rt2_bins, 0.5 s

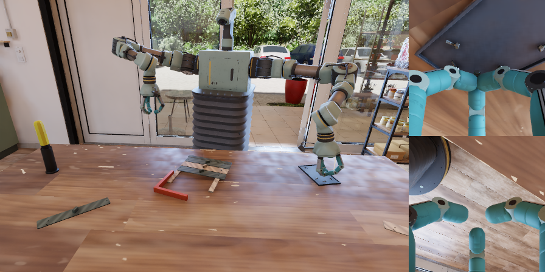R 367 -289 174, 0 0 -100, 28 -96 0, 21, tips 0 -19 133, 16 9 132, -16 10 133. L 428 524 24, 5 23 -97, -94 -31 -12, 0, tips 0 8 133, 7 -4 133, -7 -4 133. Base. Camera 1333 279 511, -88 -27 -38, -30 95 2

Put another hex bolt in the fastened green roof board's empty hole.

0 128 128 128 128 128 128 215 128 128 128 128 128 128 128 128 128 128 128 131 128 128 128 255 128 126 128 126 129 128 129 128 127 128 128 128
